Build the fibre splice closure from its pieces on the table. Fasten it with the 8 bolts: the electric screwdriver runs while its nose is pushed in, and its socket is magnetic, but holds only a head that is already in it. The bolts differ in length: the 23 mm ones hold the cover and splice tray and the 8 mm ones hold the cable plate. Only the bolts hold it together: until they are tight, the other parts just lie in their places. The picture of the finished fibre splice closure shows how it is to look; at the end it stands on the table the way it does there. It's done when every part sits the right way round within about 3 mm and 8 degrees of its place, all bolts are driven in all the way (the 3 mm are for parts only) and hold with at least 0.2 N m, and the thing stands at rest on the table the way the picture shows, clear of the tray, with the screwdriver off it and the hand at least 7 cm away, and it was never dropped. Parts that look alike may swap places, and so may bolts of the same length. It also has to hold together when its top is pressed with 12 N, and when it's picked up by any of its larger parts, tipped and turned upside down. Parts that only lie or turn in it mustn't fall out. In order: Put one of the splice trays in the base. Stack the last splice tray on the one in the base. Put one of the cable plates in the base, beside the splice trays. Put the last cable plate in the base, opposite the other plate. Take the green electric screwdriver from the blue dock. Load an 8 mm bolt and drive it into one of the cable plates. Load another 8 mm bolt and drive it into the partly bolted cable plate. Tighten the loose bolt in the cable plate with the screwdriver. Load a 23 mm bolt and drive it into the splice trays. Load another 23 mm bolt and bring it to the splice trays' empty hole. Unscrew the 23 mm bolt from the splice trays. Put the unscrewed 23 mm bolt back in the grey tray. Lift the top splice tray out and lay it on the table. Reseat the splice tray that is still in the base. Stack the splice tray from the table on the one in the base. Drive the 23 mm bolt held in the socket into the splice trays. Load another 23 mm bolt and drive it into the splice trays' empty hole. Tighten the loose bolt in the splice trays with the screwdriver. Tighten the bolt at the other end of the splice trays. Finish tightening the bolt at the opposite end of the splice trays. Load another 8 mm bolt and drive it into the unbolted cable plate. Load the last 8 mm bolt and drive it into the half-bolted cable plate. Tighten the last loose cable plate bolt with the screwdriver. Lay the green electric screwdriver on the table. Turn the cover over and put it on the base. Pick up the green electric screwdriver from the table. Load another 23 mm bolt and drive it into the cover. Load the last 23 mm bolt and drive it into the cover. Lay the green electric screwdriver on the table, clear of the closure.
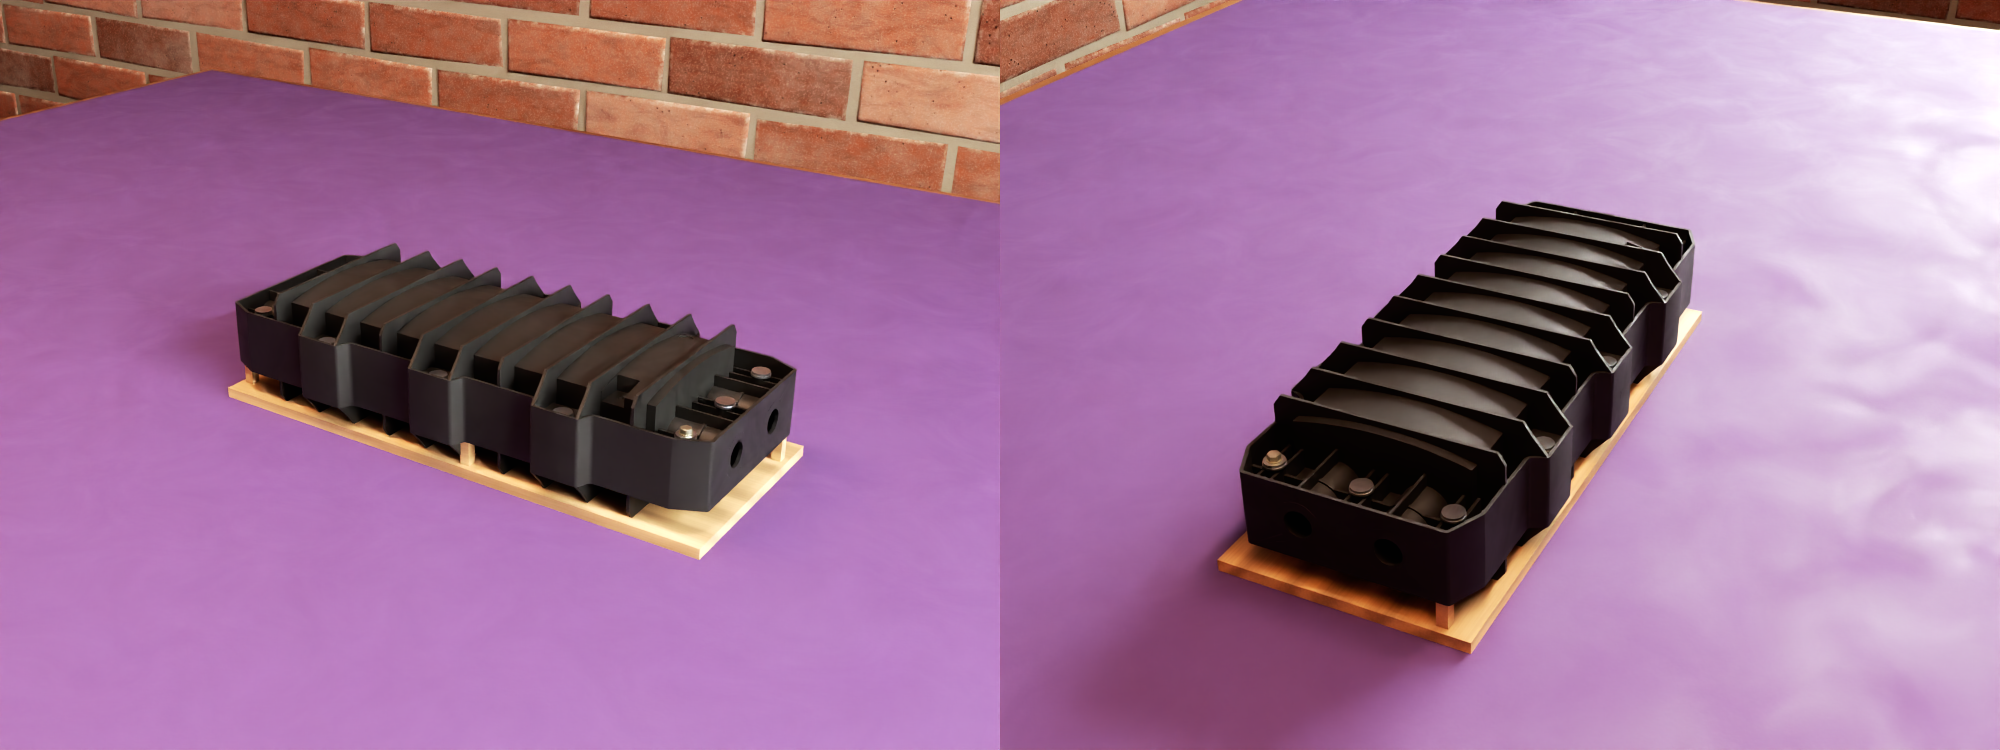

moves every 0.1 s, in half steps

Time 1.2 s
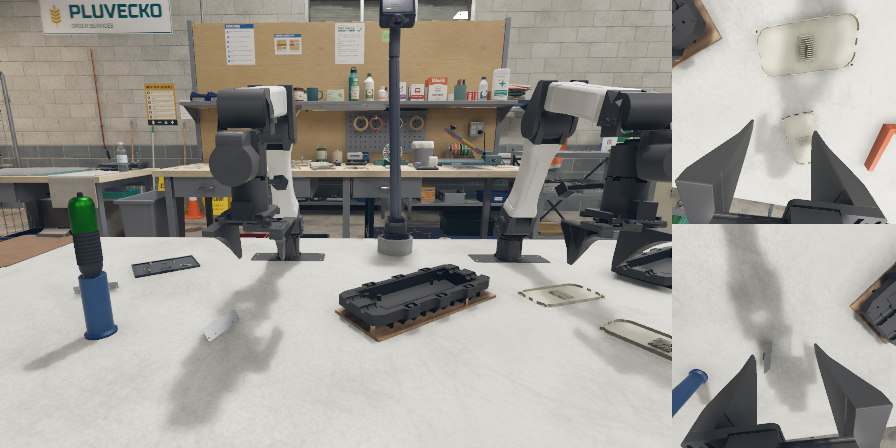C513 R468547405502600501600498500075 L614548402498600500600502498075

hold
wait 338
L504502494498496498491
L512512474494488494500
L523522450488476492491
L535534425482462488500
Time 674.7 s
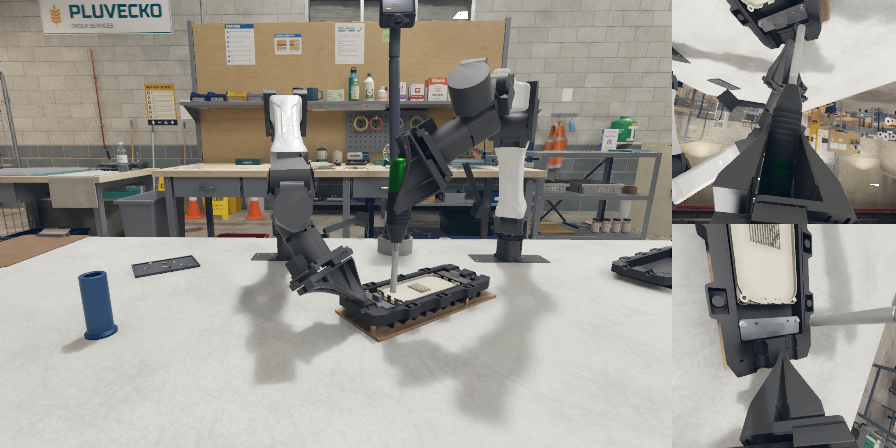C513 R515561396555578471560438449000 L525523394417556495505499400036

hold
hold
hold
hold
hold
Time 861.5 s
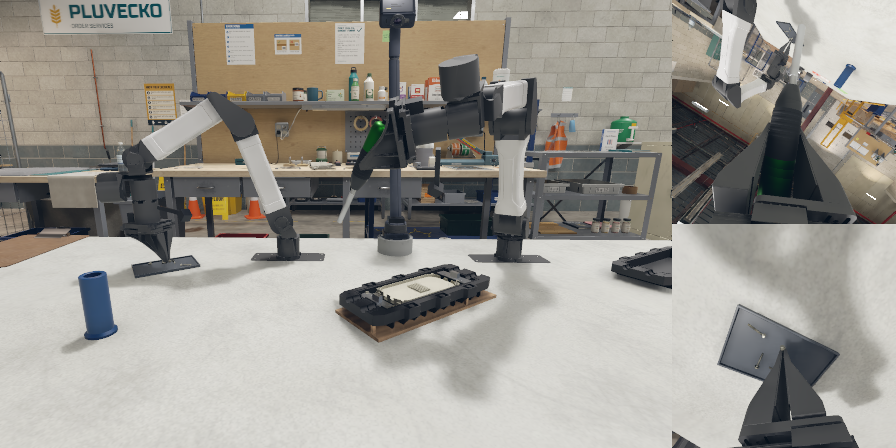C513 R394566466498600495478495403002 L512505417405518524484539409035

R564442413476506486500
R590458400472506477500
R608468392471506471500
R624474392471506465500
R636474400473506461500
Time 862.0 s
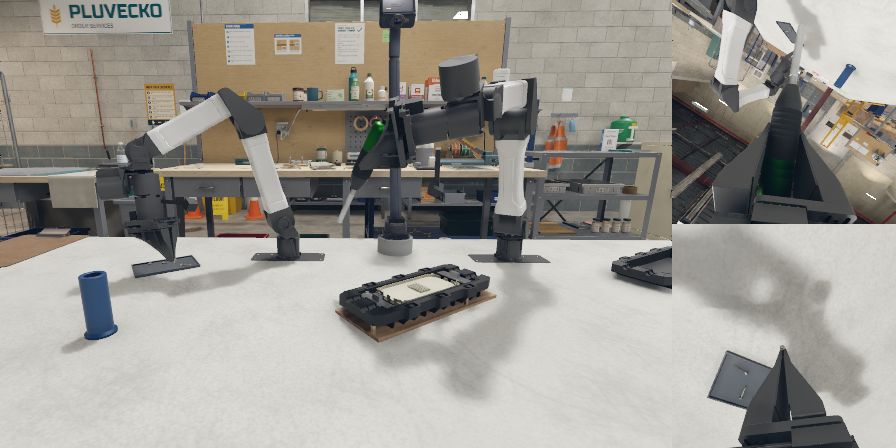C513 R408561449509598482478484404002 L512505417405518524484539409035

R640470407477508460500
R642466413479508458500
R648464417481508456500
R653464425483508452500
R657462435487508450500
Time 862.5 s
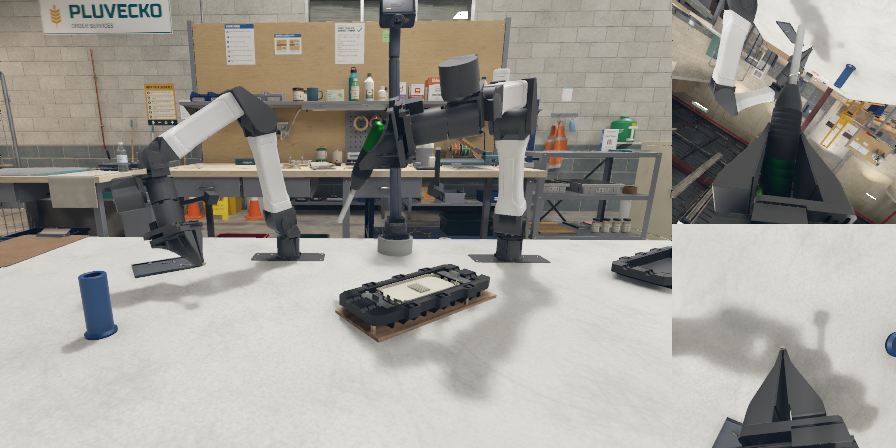C513 R431559434530591472475479405002 L512505417405518524484539409035

R657456449491508448500
R655452461495508446500
R655448473499508444500
R656448481503508442500
R656446489509508440500
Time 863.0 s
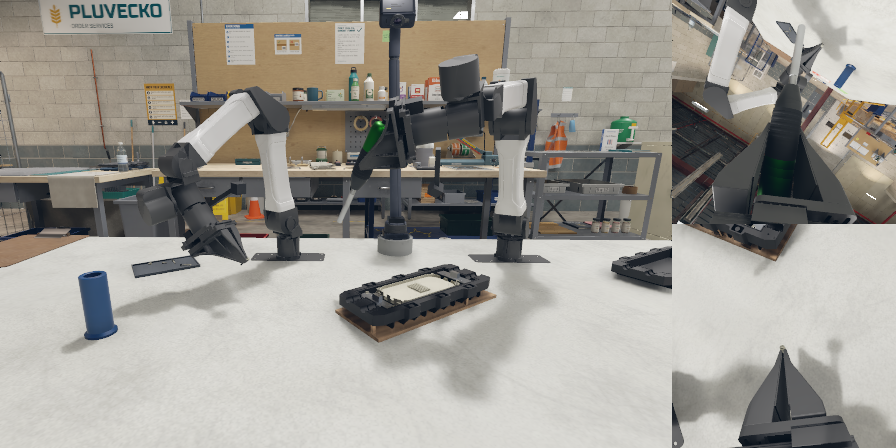C513 R458554427554579471472484405002 L512505417405518524484539409035

R654444495513506438500
R652440505519506436500
R648438515525506436500
R643438531531504437500
R635438540537504439500
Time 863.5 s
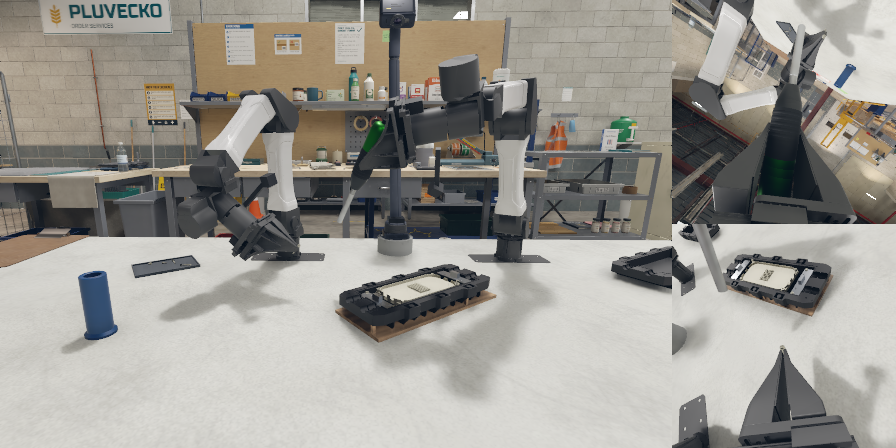C513 R485547429577561481473503404002 L512505417405518524484539409035

R619440546539502445500
R601444548537500455500
R577452539531498467500
R555458529520498476500
R534462513510498486500
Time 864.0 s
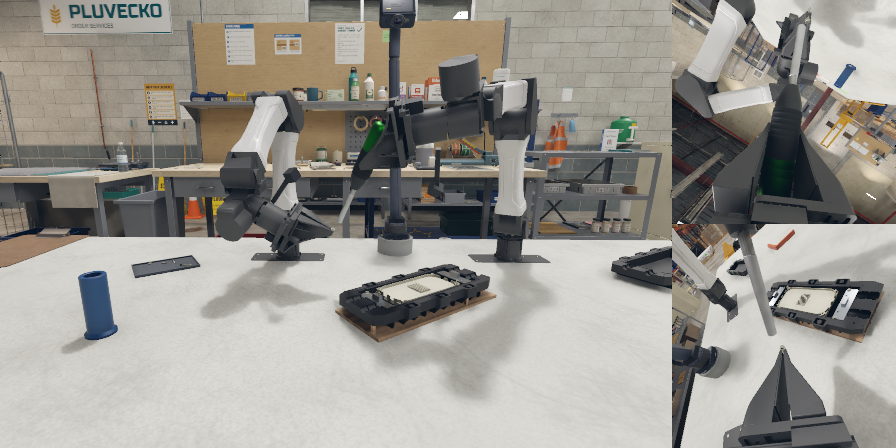C513 R501540435588546492480522404002 L512505417405518524484539409035

R520468502502498494500
R510474498
hold
R504478496
hold
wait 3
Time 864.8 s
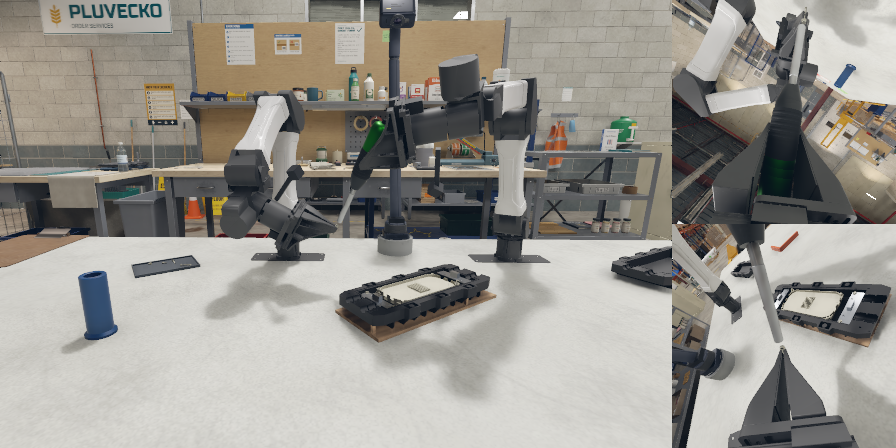C513 R502538436589545493481523404002 L512505417405518524484539409035

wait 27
L492460504
R502482492500504494500 L494452502484506516500
R500482488502506490500 L498442500480504518500
L498440502
R500484488502506490500
R500486490 L498442504
hold
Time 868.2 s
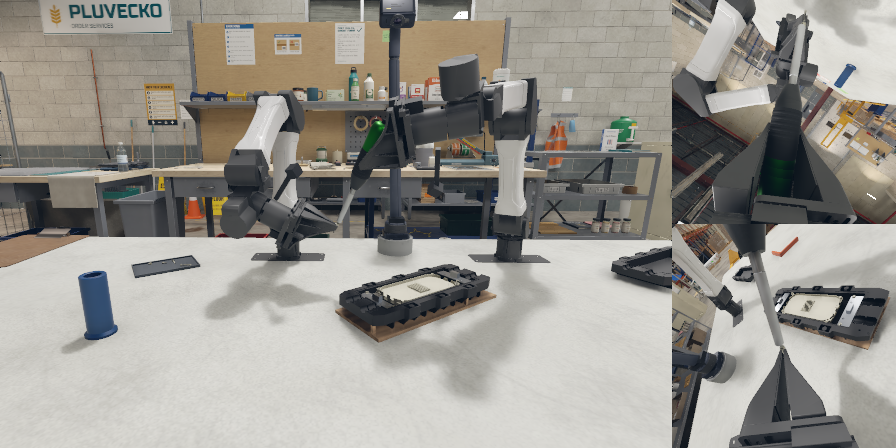C513 R502537435590543492480524405002 L512505417405518524484539409035

hold
hold
hold
R500492494
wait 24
R500490492504504494500 L498442502480504518500
R500486488504506492500 L498440502
R500490490504504494500
R498496494500502498500 L498440502
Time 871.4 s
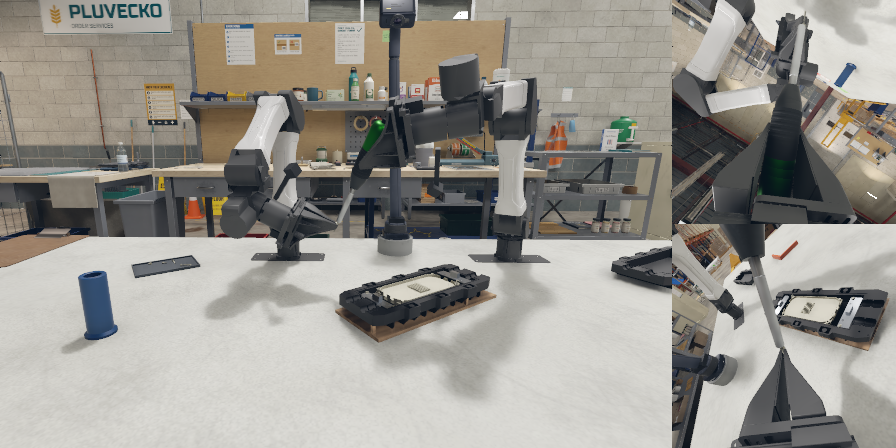C513 R502536435590542491480525405002 L512504417405518524484538409035

R498500496498500500500
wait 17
L498442502480504518500
hold
hold
hold
hold
hold
hold
hold
hold
hold
hold
hold
R498498498496498500500 L498440500478504520500
R498498500492498500500 L496436498476504522500
R498498500494498500500 L498440500478504520500
R498498498498500500500 L502450506486504514500
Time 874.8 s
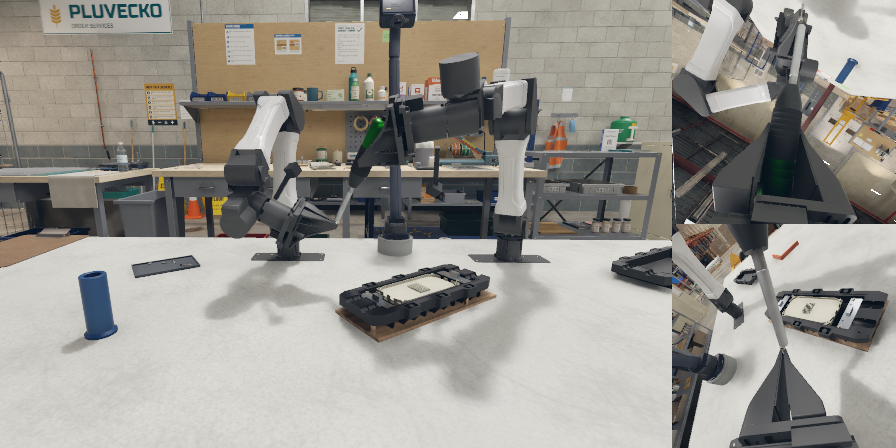C513 R502536435590542491480523405002 L512503416404517523484536408035

L504456510
L504458510490504510500
hold
hold
hold
hold
hold
hold
hold
hold
hold
hold
hold
hold
hold
hold
hold
hold
hold
hold
hold
hold
hold
hold
hold
hold
hold
hold
hold
R498500498502500500500 L506458510
R496508498506502504500 L508464512494504506500
R496514498510502508500 L510466514496504504500
R496508498506502506500 L508462512494504508500
R498502498502500502500 L504454508488504512500
R500498498498500500500 L502448506
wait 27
L500448504484504516500
R500492494498502496500 L498442502480504518500
R500488494496502494500 L498438500478504520500
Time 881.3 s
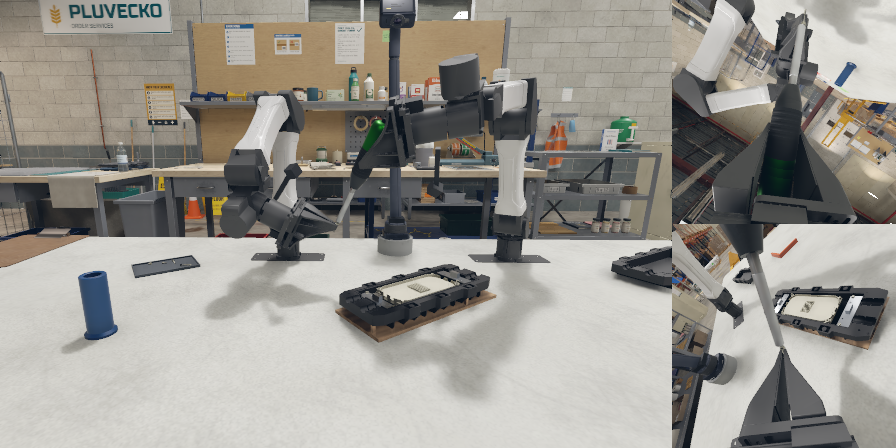C513 R502537435590543492480525405002 L512504417404518524485538409035

R500490494498502496500 L500442502480504518500
R500496496498500498500 L502450506484504516500
R500498498498500500500 L502452508486504514500
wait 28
R500496496
R500492494498502496500
R500488494496502494500
R500484492496504492500
R500482490496504490500 L502454508488504512500
R502476488494504488500 L502462510490504510500
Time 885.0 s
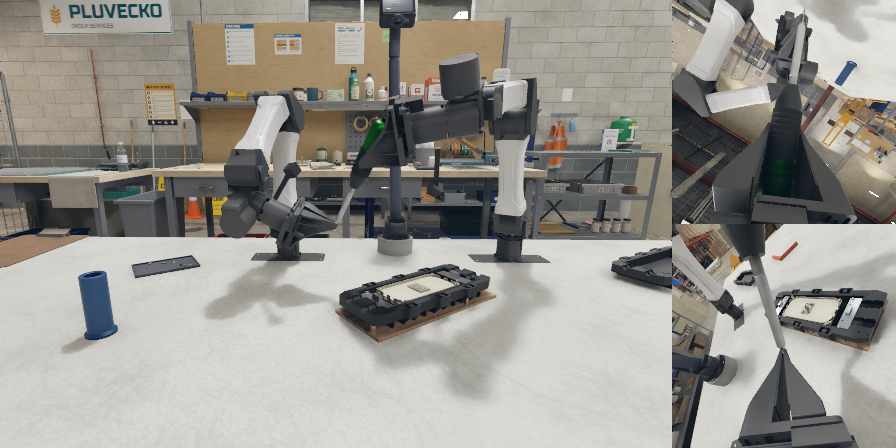C513 R502536435591541491480525405002 L512504417404517524484537409035

R502472486494504486500 L500470514492506508500
R502464484492506482500 L500478514496506506500
R502452480490508478500 L500490516500506502500
R500438476487510470500 L498504520504506500500
R501424472485512464500 L498516524508508496500
R499412468483514458500 L495526528512508492500
R499406466481516456500 L495532530514508490500
R499406466481516456500
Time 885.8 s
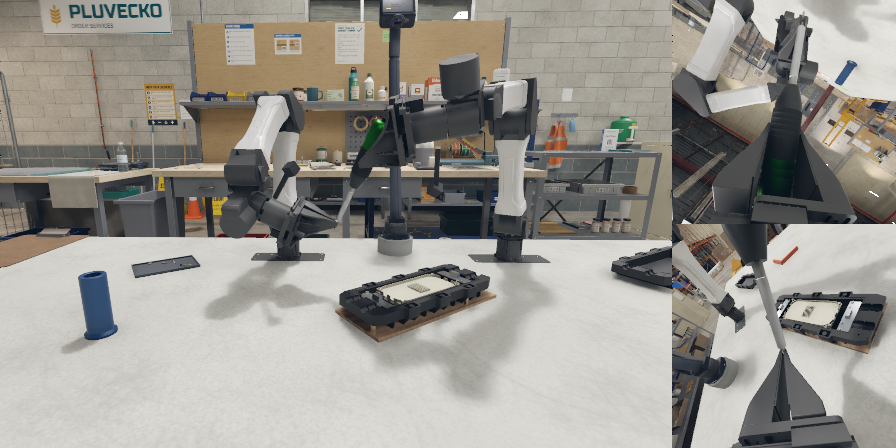C513 R502535434592538491480525405002 L512504417405518524484537409035

R501418470483514462500 L496524526512506492500
R500448478486510476500 L498506520506506498500
R500472486490506488490 L500488514502504502500
R500484490492502494500 L502478512498504504500
R500488494494502496500 L502474510496504506500
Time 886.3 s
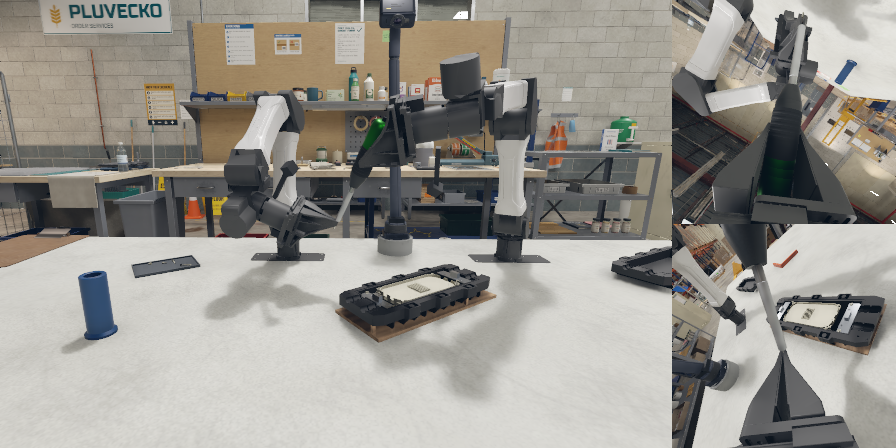C513 R502534434592538490479525406001 L512504417404517524484537409035

R500486494494502494506 L502472512494506506500
hold
hold
R502486494494502494506
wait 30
R500486492494502494515
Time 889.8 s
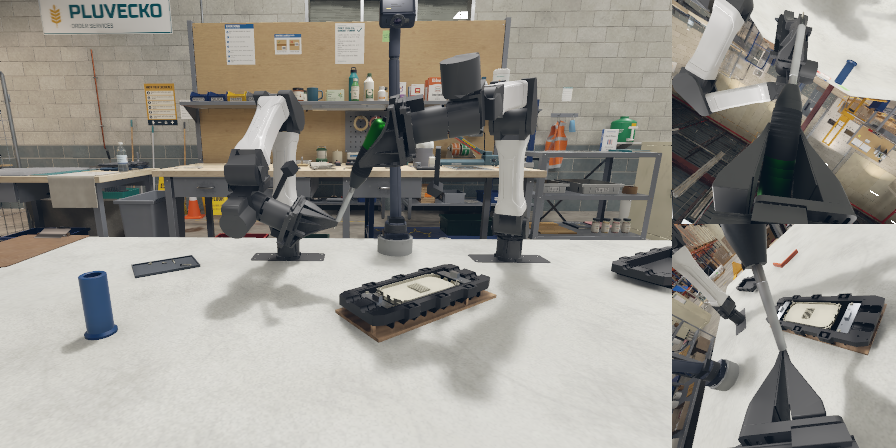C513 R502534434592538490479525406002 L512504417404517524484537409035

R500486492494502494508
hold
R500488494
L500470512494506508500
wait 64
R498492498496500498500 L500464510492506510500
R494500504498496502500 L502454506488504512500
R486504512498492506497 L502450506
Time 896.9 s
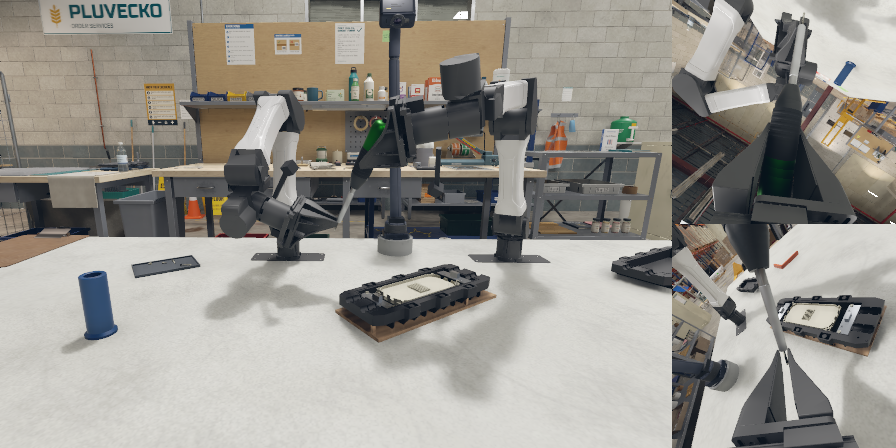C513 R502534434592537489479524405010 L512504417404518524485538409035

R476508518496488508500 L502448506
R466512517490482514500 L502450506486504512500
R462516511476474520504 L502454506484504512500
R464522493458460525503 L502470500482502506500
R475534472435446533500 L502498488476498496500
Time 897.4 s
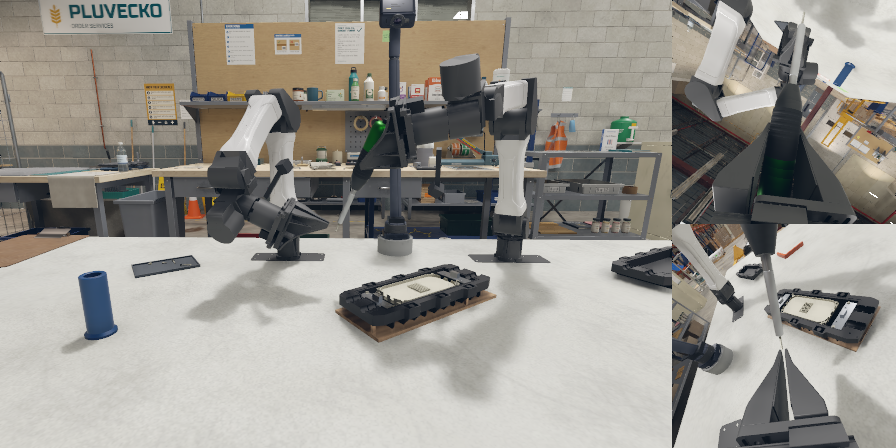C513 R497537433590544494487513402004 L513505417405519524485537408035

R487544452421434537500 L508524480466498481500
R501550442413426540500 L519542472455498469500
R511554432409422540500 L529548471441506459500
R517560424407420538500 L542548475433516453500
R520562416409420536505 L544542483435522455500
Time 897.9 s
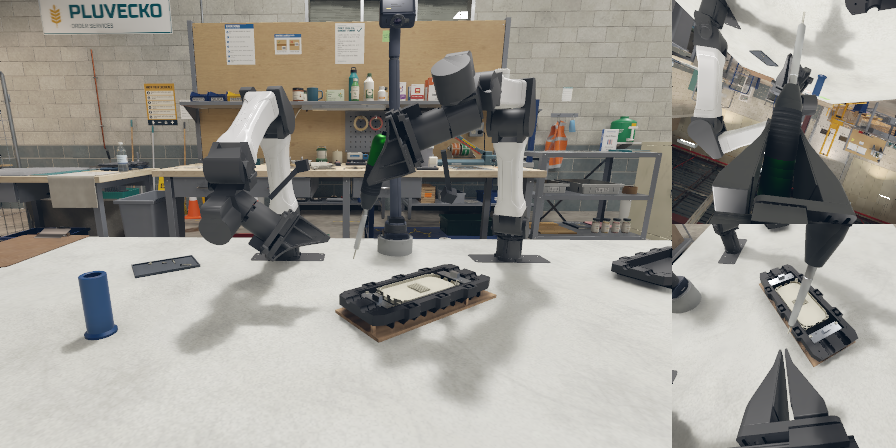C513 R499542422580560504528469409004 L517514412411542516490517402035

R522564410409418534505 L534528487441522465500
R530564403409418532497 L520506490450520483500
R538562395409418530497 L506478494458514501500
R546562393413420528500 L496460496466510513500
R552564393418424525500 L492458500474506518500
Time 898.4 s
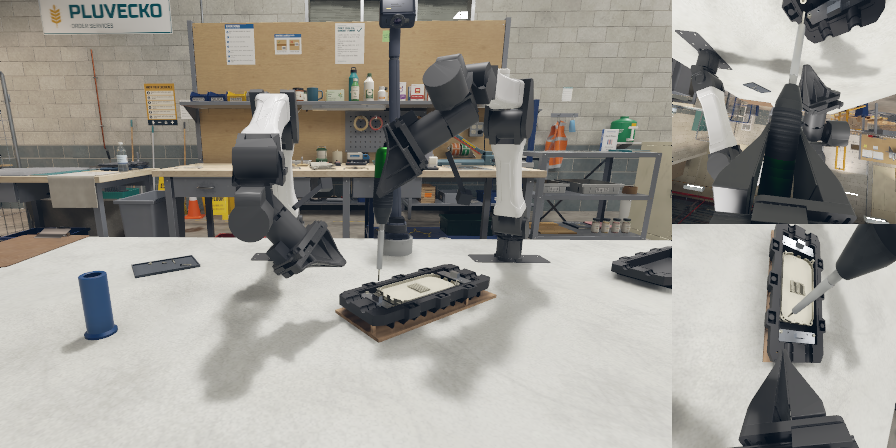C513 R507550406567574505568442454002 L521520411419556514484501401035

R552564403430436521500 L492456506480504516500
R547562419444448515500 L490446506
R537562443462464511500 L488432504480502520500
R521562470480478508500
R508560488492488506500
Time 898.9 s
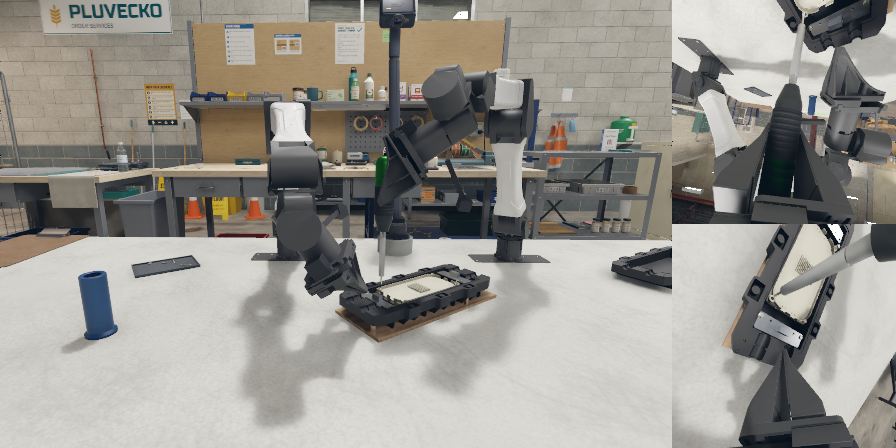C513 R515558397561579502579439488002 L522523412419557514484502401035

R500552494
R498546498500496504500
R498546502
R498544504
hold
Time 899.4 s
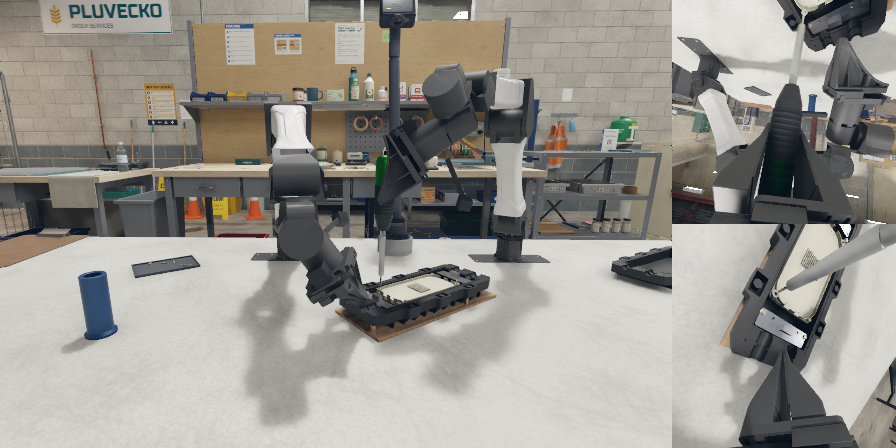C513 R516561396561579502579439489002 L522522412419557514484501401035

hold
R496536504
R494540504502496506500
R490546504504496510500
R486554506504496512500
R482564506504496516500
R480568506504496518500
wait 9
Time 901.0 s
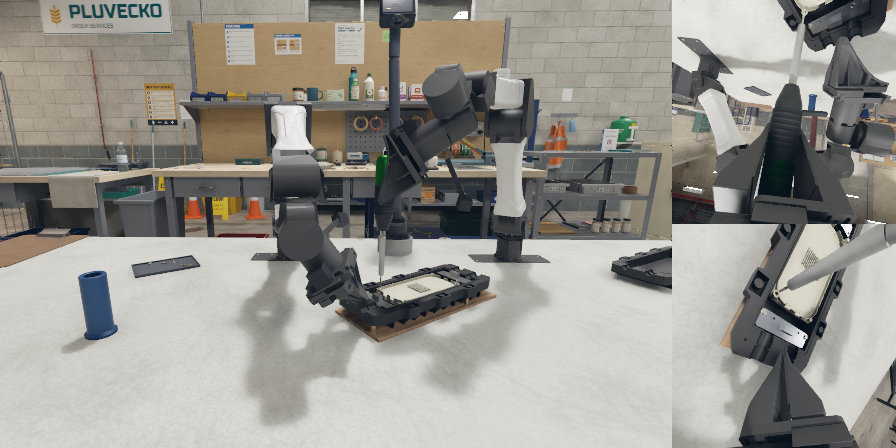C513 R515562396560580502579440489001 L522522412419557514484501401035

hold
hold
hold
hold
hold
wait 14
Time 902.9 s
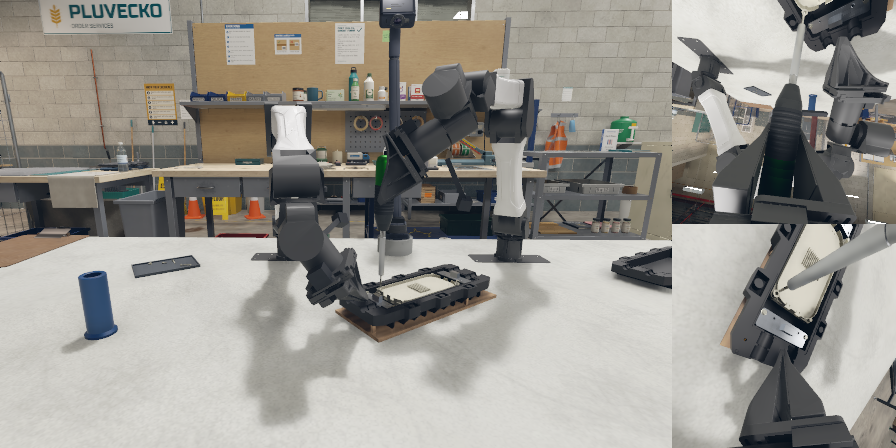C513 R515562396560580502579440489001 L522522413419557514484501401035

hold
hold
hold
hold
hold
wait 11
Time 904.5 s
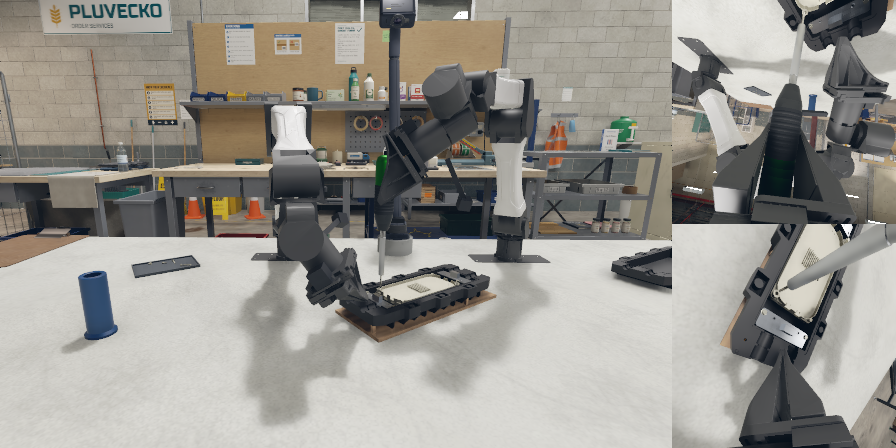C513 R515562396560580502579440489001 L522522413419557514484501401035

hold
hold
hold
hold
hold
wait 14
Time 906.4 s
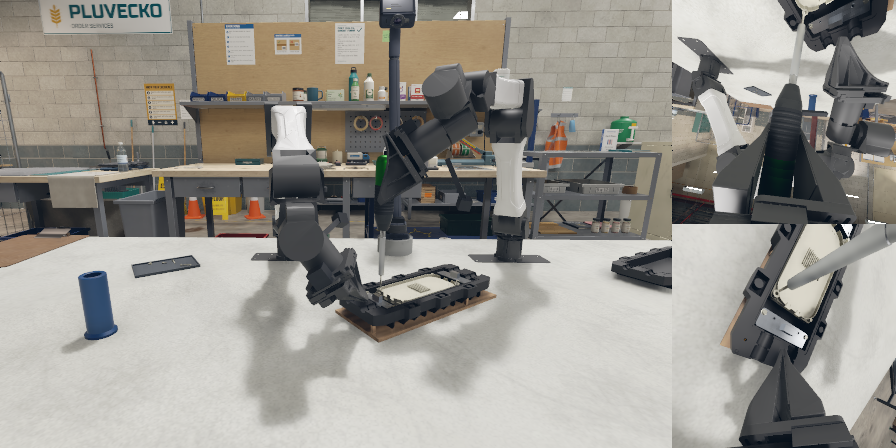C513 R515562396560580502579440489001 L522522413419557514484501401035

hold
hold
hold
hold
hold
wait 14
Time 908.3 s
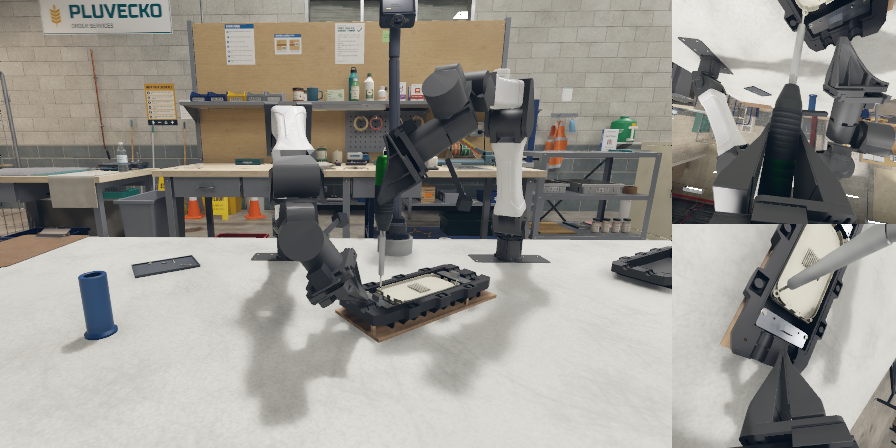C513 R515562396560580502579440489001 L522522413419557514484501401035

hold
R480564506
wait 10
L486436504484508520500
L484440510488514522500
L484444508
L486448500486510520500
